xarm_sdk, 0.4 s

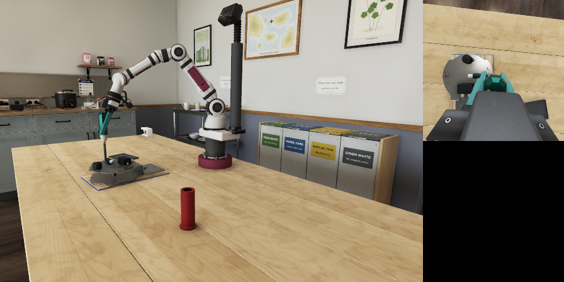R 488 -188 194, 41 0 -91, 0 -100 0, 31. Camera 809 1027 377, -60 -78 -19, -80 61 1
arm.set_servo_cartesian([487.6, -187.7, 193.7, -180.0, -24.0, 0.2])
arm.set_gripper_position(331)

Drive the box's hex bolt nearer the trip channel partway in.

arm.set_servo_cartesian([487.6, -187.7, 192.7, -180.0, -24.0, 0.2])
arm.set_gripper_position(2)
